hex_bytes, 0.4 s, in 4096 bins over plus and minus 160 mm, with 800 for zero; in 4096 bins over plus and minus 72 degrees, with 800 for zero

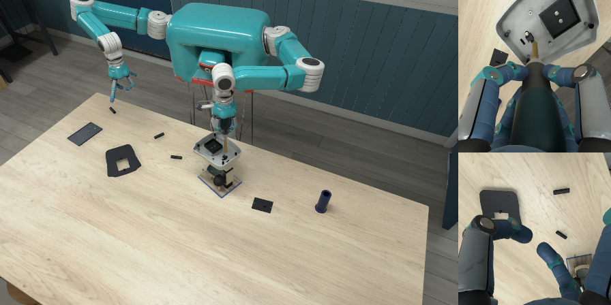R -462 779 1088, 0 100 0, 96 0 -30, 12, tips 0 -12 111, 96 0 109, 0 13 112, -95 0 109. L -23 748 807, 1 100 2, -80 0 60, 22, tips 0 20 122, 17 0 122, 0 -16 123, -18 0 123. Base. Camera 1079, -1 74 67, 100 1 0

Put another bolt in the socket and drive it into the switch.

800800800800800800E7A80080080080080080080080080080080080081A7D9834800800800F0580080080C800800800800800800800800800800800800
